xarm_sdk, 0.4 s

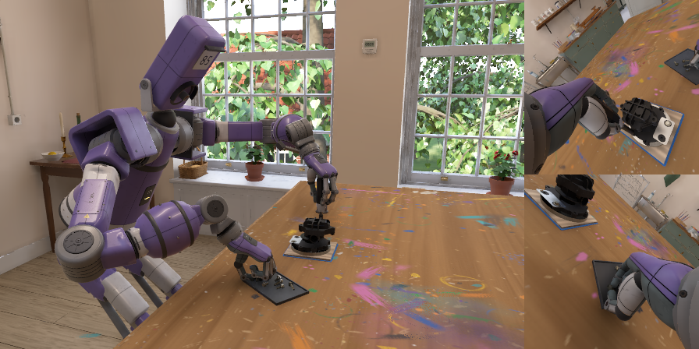R 471 -177 758, 0 0 -100, 96 29 1, 0, tips 17 36 106, 18 58 107, 6 44 74, -10 40 66. L 567 108 903, 2 -2 -100, -86 50 -3, 21, tips 14 -27 124, 24 -61 125, 5 -65 125, -10 -44 55. Base. Camera 816 -1068 1256, -34 91 -22, 94 34 -1
right.set_servo_cartesian([470.8, -177.4, 758.4, 179.7, 0.0, 107.1])
right.set_gripper_position(0)
right.move_thumb(17.4, 35.7, 106.0)
right.move_index(18.5, 57.6, 107.2)
right.move_middle(6.4, 43.7, 73.7)
right.move_ring(-10.1, 40.2, 65.8)
left.set_servo_cartesian([567.2, 108.0, 902.8, -178.3, -0.4, -120.3])
left.set_gripper_position(182)
left.move_thumb(14.3, -27.4, 123.9)
left.move_index(24.1, -61.4, 125.0)
left.move_middle(4.9, -64.6, 125.3)
left.move_ring(-10.2, -43.6, 55.5)
base.move(0.0, 0.0, 0.0)

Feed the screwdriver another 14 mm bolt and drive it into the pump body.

right.set_servo_cartesian([471.2, -178.1, 757.0, 179.8, 0.0, 107.1])
right.move_thumb(18.5, 42.1, 102.9)
right.move_index(19.8, 51.5, 104.6)
right.move_middle(6.5, 43.7, 69.5)
right.move_ring(-10.1, 40.3, 61.7)
left.set_servo_cartesian([568.2, 108.6, 897.5, -178.4, -0.3, -120.3])
left.set_gripper_position(50)
left.move_thumb(13.3, -56.4, 112.9)
left.move_index(22.8, -52.4, 122.1)
left.move_middle(5.7, -47.9, 117.6)
left.move_ring(-10.1, -42.8, 55.8)
base.move(-0.1, 0.2, 0.0)
